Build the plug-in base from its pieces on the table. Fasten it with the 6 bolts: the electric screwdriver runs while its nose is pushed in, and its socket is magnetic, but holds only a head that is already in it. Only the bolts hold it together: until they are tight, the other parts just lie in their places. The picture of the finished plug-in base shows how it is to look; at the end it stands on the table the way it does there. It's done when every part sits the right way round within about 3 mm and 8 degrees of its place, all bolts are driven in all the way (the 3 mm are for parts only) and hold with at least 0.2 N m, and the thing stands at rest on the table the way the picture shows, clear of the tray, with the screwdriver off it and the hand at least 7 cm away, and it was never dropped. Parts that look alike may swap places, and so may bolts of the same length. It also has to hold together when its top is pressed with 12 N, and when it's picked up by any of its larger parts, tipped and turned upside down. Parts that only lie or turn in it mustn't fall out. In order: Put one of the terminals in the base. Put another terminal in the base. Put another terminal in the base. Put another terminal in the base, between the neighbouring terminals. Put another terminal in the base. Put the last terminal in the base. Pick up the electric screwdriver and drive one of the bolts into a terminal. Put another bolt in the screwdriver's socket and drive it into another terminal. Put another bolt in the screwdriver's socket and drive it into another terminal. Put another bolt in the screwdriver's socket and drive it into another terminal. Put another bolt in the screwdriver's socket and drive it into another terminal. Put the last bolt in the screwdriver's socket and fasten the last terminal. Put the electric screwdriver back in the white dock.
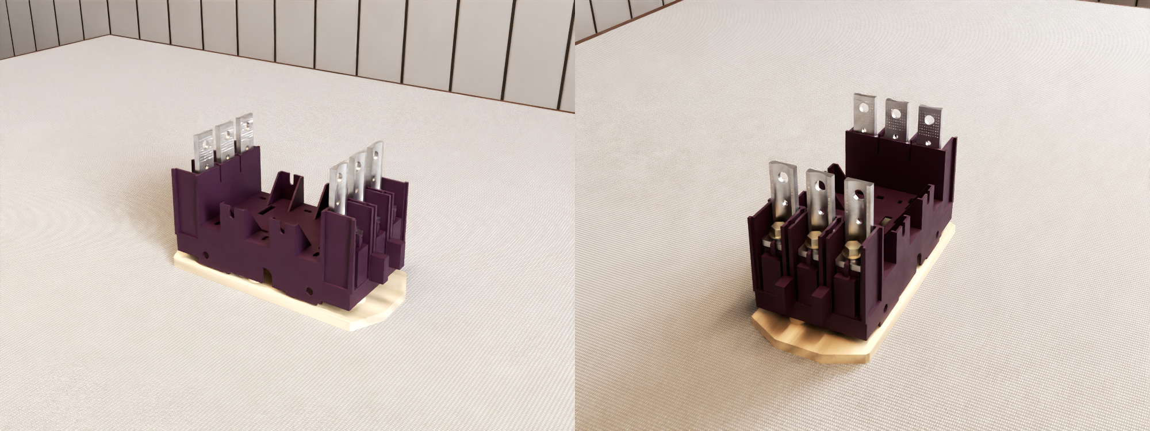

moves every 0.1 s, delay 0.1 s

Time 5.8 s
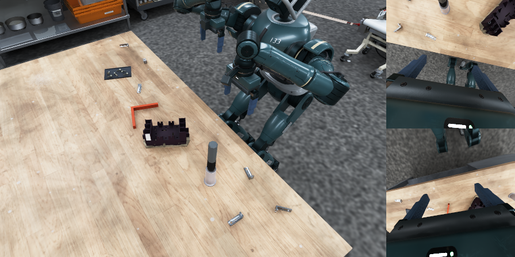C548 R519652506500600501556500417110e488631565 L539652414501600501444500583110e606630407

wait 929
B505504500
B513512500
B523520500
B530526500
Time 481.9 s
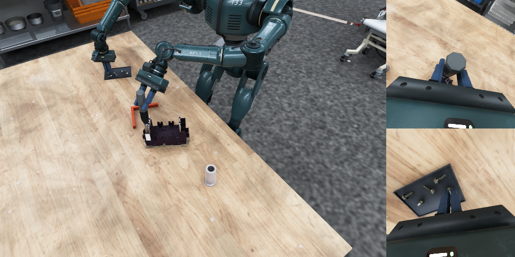C548 R380723553501600500400501500005e421628601 L452666422457570443420500560029e550628448

hold
hold
L500508500
hold
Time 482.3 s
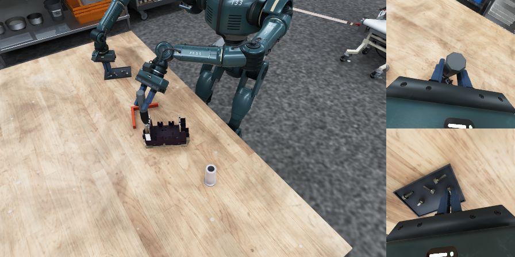C548 R380723553501600500400501500005e421628601 L452666422457570443420500560029e550628448

L500508500
hold
hold
L500508500
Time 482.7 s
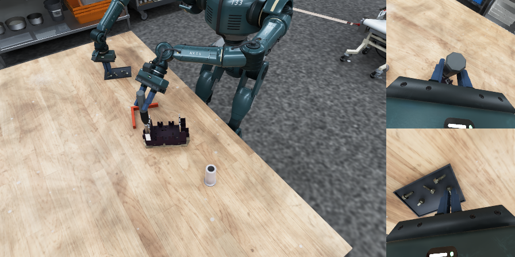C548 R380723553501600500400501500005e421628601 L452666422457570443420499559029e550628448

hold
hold
hold
Le490587522
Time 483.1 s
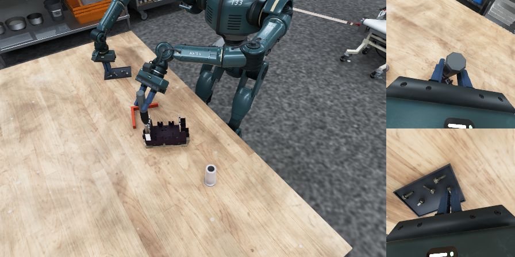C548 R380723553501600500400501500005e421628601 L452666422457570443420500560029e550628448

hold
hold
hold
hold
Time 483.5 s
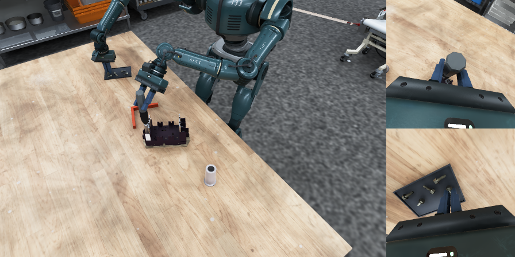C548 R380723553501600500400501500005e421628601 L451667422456569442420500560029e548648453

hold
hold
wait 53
R500499500 L501507500
R500497500 L501505500
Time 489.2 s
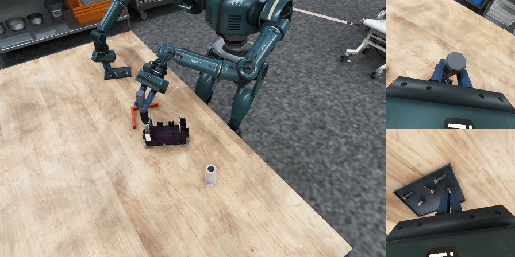C548 R380723553501600500400501500005e421628601 L452667422456569442420499560029e548649454

R501493497499499500500 L501501500
R503489493497498499500e502501507 L501497500
R509487486494497496500 L501492500
R517487477490496494500 L501486500
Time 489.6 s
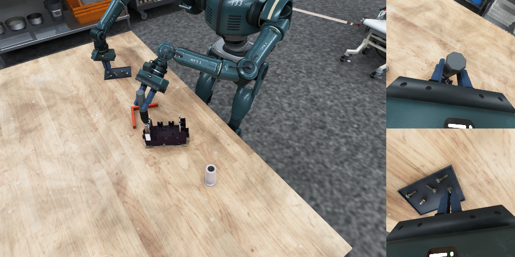C548 R381720552501600498400501498005e421628603 L452666422456569443420499560029e548649453

R524486467486494493500 L501479501
R528489460483493492500 L501479502
R530491455482492492500 L500482501
R532491453481493492500 L500483501
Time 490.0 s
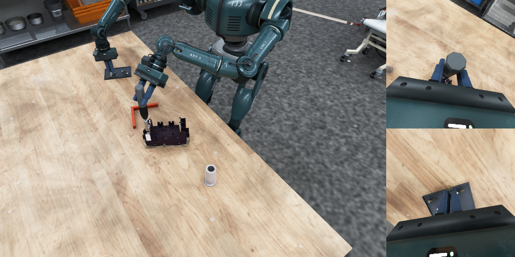C548 R390715539512597480401510489005e422628605 L452659422457570443420499560029e546646453

R533489453481493492500 L498482506
R532489454482493493500 L496483513e493488503
R532489454482494494500 L494483521
R532488455481495494500 L493485528500500500500
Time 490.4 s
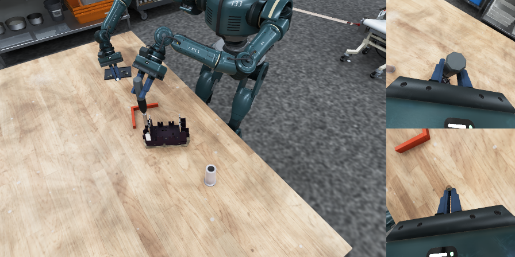C548 R404710519526586457405517475005e421630602 L451652424457570443420500560029e544641454

R532488455481494495500 L492488532
R531488453481494495500 L491488534
R532488453481495495500 L491489535
R532488455480496495500 L491491535
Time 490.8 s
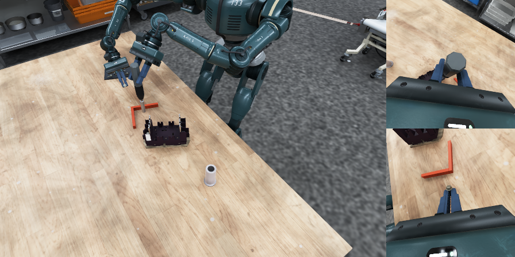C548 R418705499538569438409516462005e420635596 L447646437457570443420500560029e538638458

R533488456480496496500 L491493535501500500500
R532488456480497496500e503524479 L490495534
R530487458480497496500 L491499530
R526488463482498497500 L493504525
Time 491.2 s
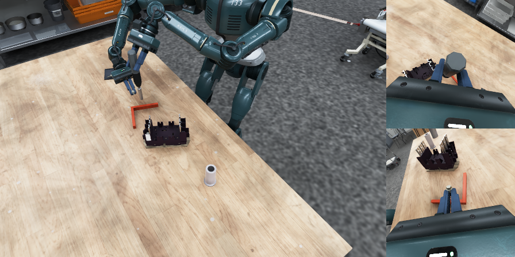C548 R432700479546546424412509453005e421644588 L443643452457571444420499560029e532636464

R522491471484498497500 L496507519
R515493478487499498500 L497507513500500500500
R510496486491499499500 L499507507
R506497492495500499500 L500505503
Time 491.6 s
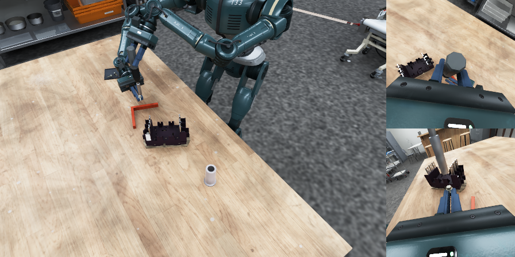C548 R442696466550525417414502449005e424656581 L441646461457571444420499560029e528637468

R503498496497500499500
hold
hold
hold
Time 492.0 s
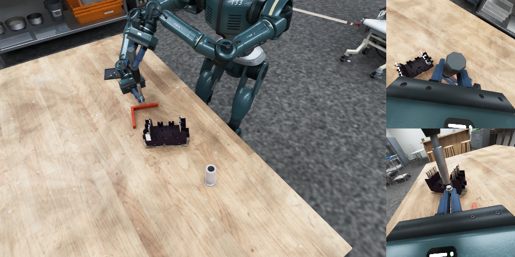C548 R443695464550520416414500449005e426658580 L440647461458571444420500560029e528638468

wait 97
L500500500
L500501500
L500503500
L501504500
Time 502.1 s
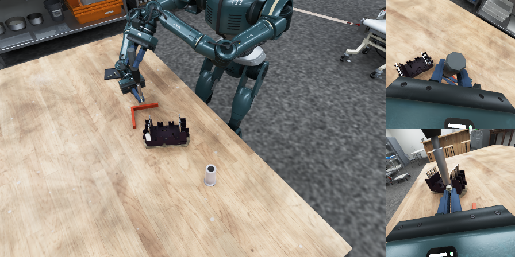C548 R443695464550520416414500449005e426658580 L440648461458571444420500560029e529638468

L501505500
L500505500
L500504500
L500503500
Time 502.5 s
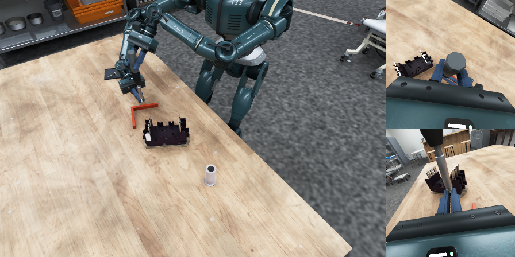C548 R443695464550520416414500449005e426658580 L440650461457571444420499560029e529640468

L501504501
L501504501
L500505500
hold
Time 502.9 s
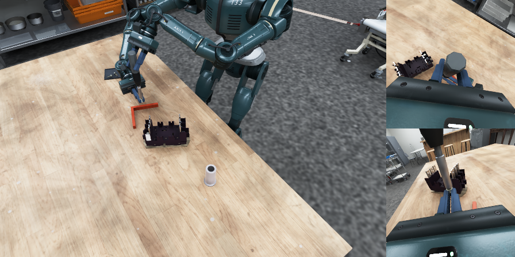C548 R443696464550521416414500449005e426658580 L441651461457571444420499560029e529641468

L501504500
L501503500
hold
hold
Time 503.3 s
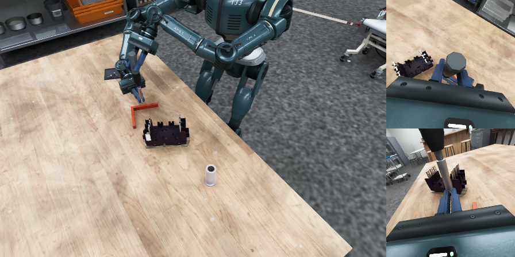C548 R443696464550520416414500449005e426658580 L441652461457571444420500560029e529641468

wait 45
R500498500499500500517
R500499500
hold
R500500500500500500500
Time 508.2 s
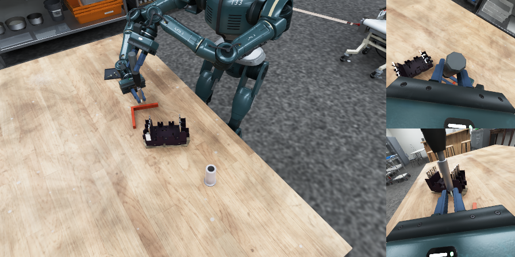C548 R444695464551520416414500448019e426658580 L440652461457570443420499560029e529641468

R500501501
hold
R500501501
hold
hold
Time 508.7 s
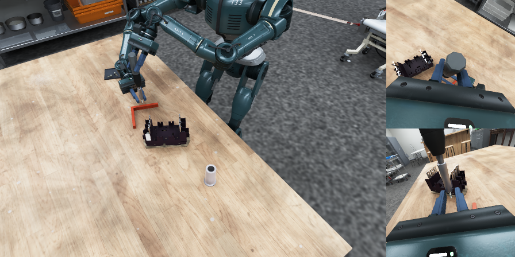C548 R443695464551520416414500448022e426658580 L441653461458571444420500560029e529641468

hold
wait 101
R499499502 L500497501
R497498506 L500495501
R494498511503500499500 L500492500
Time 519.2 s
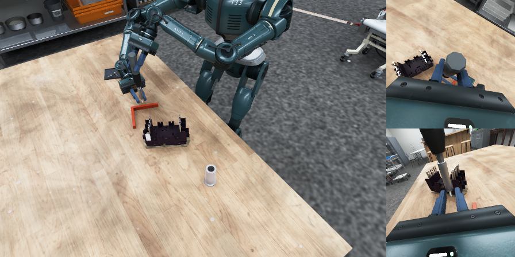C548 R443695464551520416414500448022e426658580 L441652461458571444420500560029e529641468

R492499516507501497491 L500491499e499491499
R489500521512501495500 L501489497
R487503526517502494500 L503488493
R484504531522503493500 L504489487
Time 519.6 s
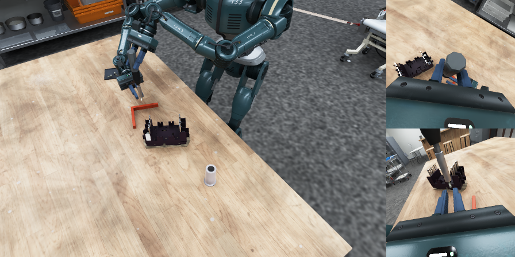C548 R440695471551526418414508450013e424653585 L441649461458571444420500560029e529638468

R482505536525504492500 L505491481
R481506539526505492500 L507494476499500500500
R481507540526507493500 L508496473
R481507541526508493500 L509497471
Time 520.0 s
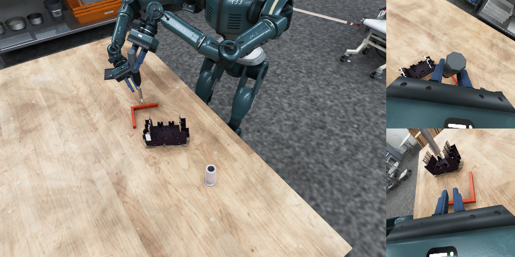C548 R432697485550548428413533462013e421640592 L443645453458571444420500560029e532637464

R481507542527509494500 L509499471
R481507542527511495500 L509501472
R481506542526512496500e501482512 L508503474
R481507543525512497500 L508505475499500500500
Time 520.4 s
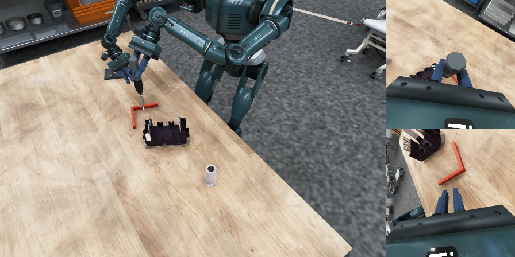C548 R423700503546569444414550491013e421631599 L447645441457571443420500560029e537638459

R481507543525513499500 L507506478
R480508544525514500500 L506508483
R480508544524515501500 L504508488
R480510544524516502500 L502508492
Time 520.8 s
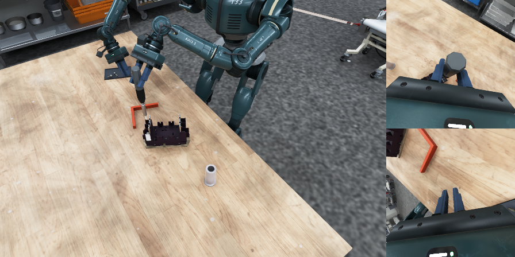C548 R415703522538585465417548527013e422626604 L450648431457570443420500560029e541640456

R481511543523516503500 L501505495
R482513542523516505500 L501503498
R484514540522516506500 L501501500
R487514536519515506500e501505503
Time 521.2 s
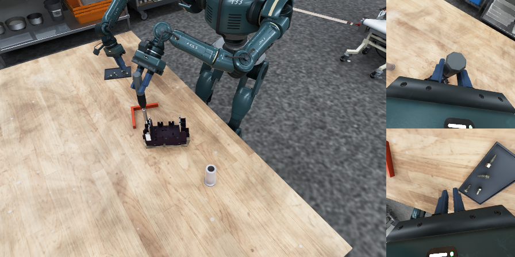C548 R406708541528595488426529560013e423625608 L450651428458570443420500560029e543641455

R489514530516514506500 Le502498497
R492513523513511506500
R496510515509507504500
R499508508505504502500
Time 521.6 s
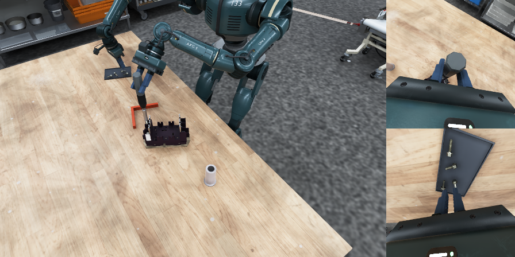C548 R401714554518598507438506579013e423627609 L450651428457570443420500560029e543641454

R500505503503502501500
R500502501
R500501500
hold
